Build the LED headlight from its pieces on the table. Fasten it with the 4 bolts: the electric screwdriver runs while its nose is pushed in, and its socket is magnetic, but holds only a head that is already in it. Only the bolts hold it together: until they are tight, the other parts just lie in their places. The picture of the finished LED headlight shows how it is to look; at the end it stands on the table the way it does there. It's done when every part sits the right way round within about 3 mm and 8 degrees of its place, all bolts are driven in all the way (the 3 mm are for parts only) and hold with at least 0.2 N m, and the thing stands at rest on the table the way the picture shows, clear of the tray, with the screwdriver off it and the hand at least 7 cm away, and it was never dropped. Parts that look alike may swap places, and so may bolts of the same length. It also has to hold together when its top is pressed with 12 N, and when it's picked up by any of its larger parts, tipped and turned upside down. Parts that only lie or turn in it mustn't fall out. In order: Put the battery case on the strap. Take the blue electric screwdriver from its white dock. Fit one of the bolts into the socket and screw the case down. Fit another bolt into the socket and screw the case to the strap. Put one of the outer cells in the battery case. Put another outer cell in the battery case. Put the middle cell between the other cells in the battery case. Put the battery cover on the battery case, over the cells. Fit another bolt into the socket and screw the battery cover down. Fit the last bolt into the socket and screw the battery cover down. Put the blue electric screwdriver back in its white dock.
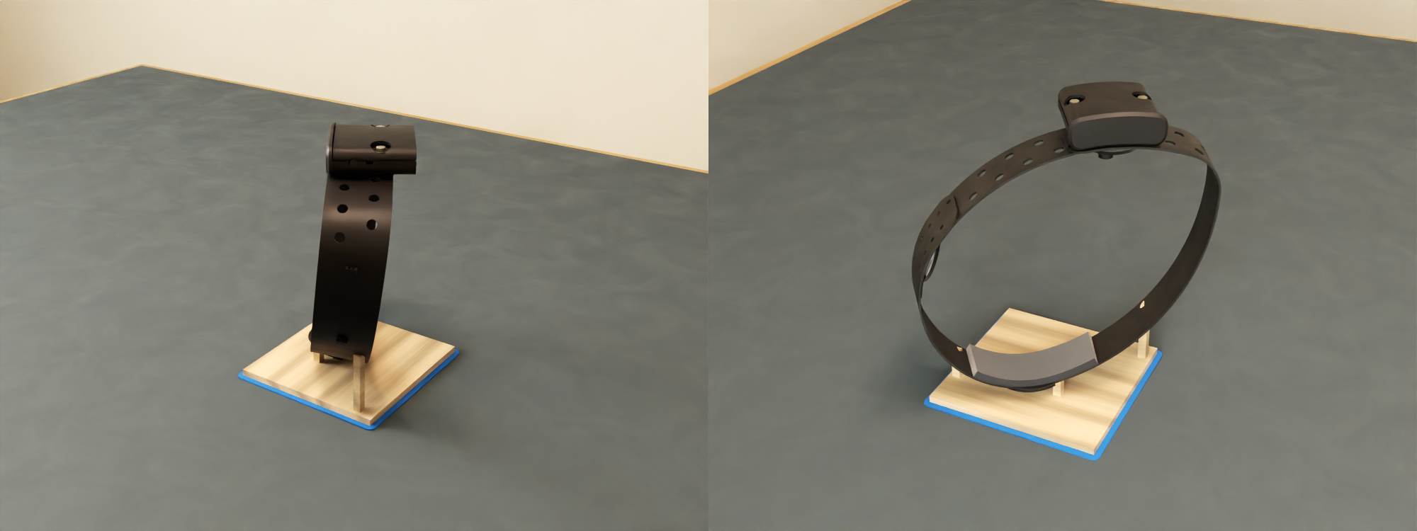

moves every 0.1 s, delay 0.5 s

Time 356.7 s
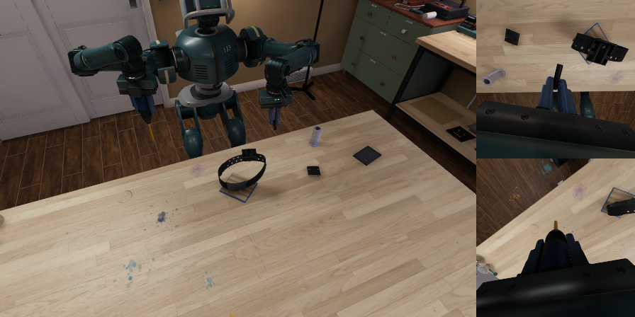C546 R421644443502600499600498501038e365618480 L528664449498600498401498490009e565626512

L495526495
L499518498
hold
L500501500
hold
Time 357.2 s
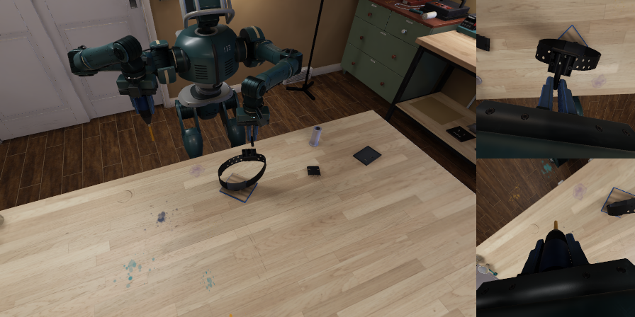C546 R421644443502600499600498501038e365618480 L510676439496600499400496492009e551632503

hold
hold
hold
hold
hold
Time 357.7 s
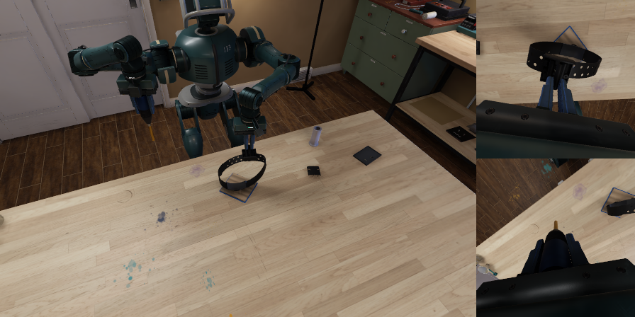C546 R421644443502600499600498501038e365618480 L510682438496600499400495492009e551635502

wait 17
L501501500
L502503500
L502504500
L501504500
L500504500
L500504500
hold
hold
hold
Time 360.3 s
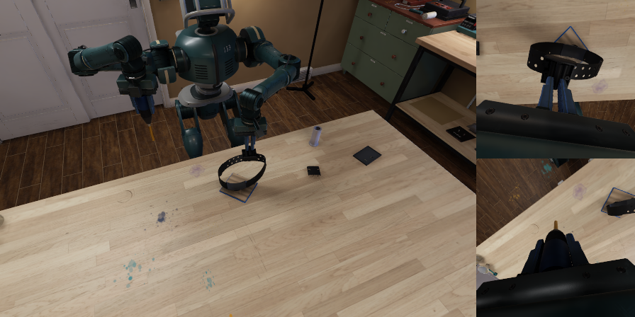C546 R421644443502600499600498501038e365618480 L510683438496600499400495492009e551635502

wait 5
L500500500
L500501500
L499502500
L499503500
L500502501
L500502501
hold
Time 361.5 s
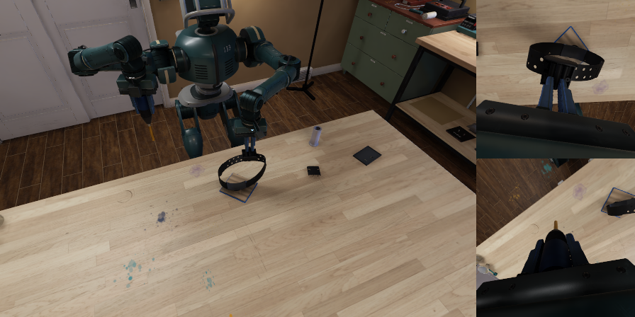C546 R421644443502600499600498501038e365618480 L510684438496600499400495492009e552636502

L500500500
hold
hold
hold
hold
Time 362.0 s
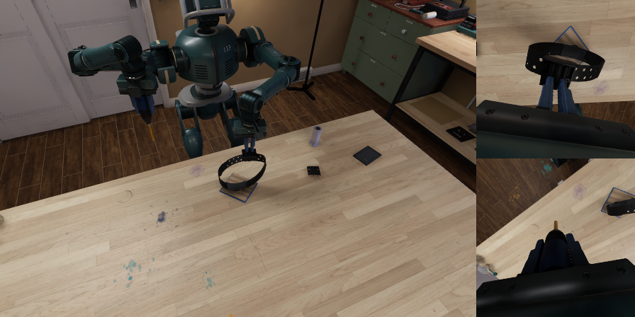C546 R421644443502600499600498501038e365618480 L510686438495600499400495492009e552637502

hold
hold
L500500500500500500504
hold
hold
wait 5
